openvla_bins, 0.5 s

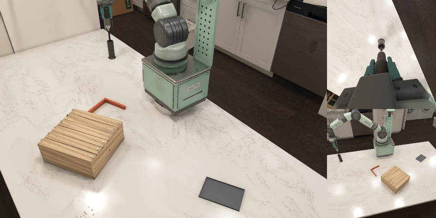R -328 -540 1714, 0 79 62, 97 -16 20, 34. Camera 913, 0 -78 -62

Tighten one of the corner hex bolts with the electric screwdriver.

107 142 56 128 109 114 0
